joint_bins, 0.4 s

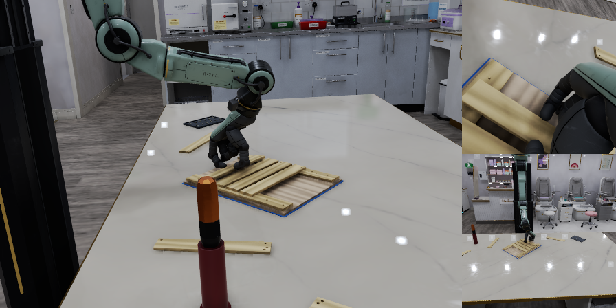R joints -6 6 72 16 -97 -130, 403 62 15, 9 -20 -97, -72 67 -21, 18, tips 23 30 130, 23 80 130, 8 55 76, -13 52 67. Torso joints 819. Base. Camera 398 -1089 445, 0 95 -32, 100 -2 -5

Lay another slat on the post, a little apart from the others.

128 128 128 128 128 128 42 128 122 130 127 134 129 128 128 128 128 128 128 128 128 128 128
